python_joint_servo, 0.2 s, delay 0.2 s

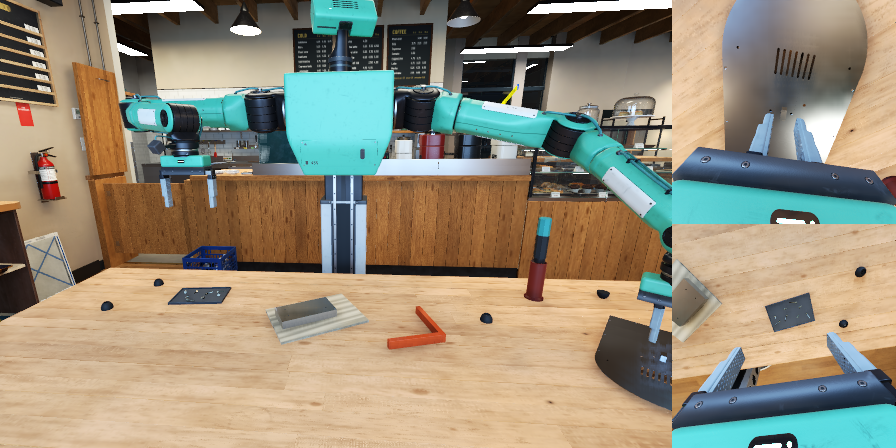R joints 74 88 -82 140 -96 85 -128, 349 -371 283, 0 0 -100, 0 -100 0, 110. L joints 59 68 -89 62 93 -60 -48, 535 674 53, 0 0 -100, -65 -76 0, 28. Torso joints 731. Base. Camera 1146 82 431, -97 -9 -24, -9 100 -1
right.servo_j([1.299, 1.537, -1.436, 2.437, -1.682, 1.489, -2.238])
right.gripper.move(0.110)
left.servo_j([1.035, 1.184, -1.551, 1.074, 1.631, -1.054, -0.843])
left.gripper.move(0.028)
torso.move(0.731)
base.move(0.000, 0.000, 0.000)

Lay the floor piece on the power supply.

right.servo_j([1.299, 1.539, -1.436, 2.436, -1.680, 1.487, -2.238])
left.servo_j([0.986, 1.137, -1.545, 1.006, 1.646, -1.012, -0.871])
